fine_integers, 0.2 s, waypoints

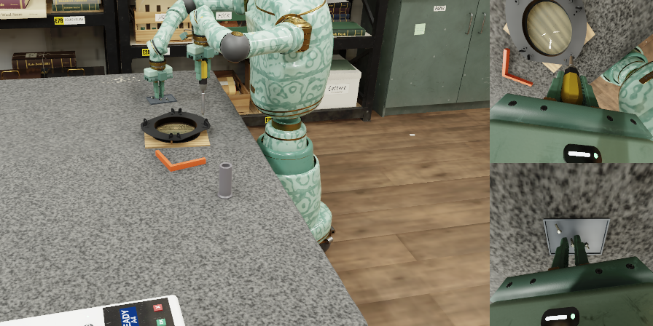R 503 -216 25, 0 1 -100, -93 -35 0, 12. L 387 128 227, -1 1 -100, -88 -47 0, 29. Base. Camera 816 2150 975, -25 -84 -47, -96 27 4
50316,-21555,2484,-25832,17823,106,1185,38679,12845,22736,-26909,16125,203,2899,0,0,0

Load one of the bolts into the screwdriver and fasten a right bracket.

50311,-21547,2483,-25834,17822,107,1185,38626,13003,21426,-26909,16123,199,1901,0,2,0
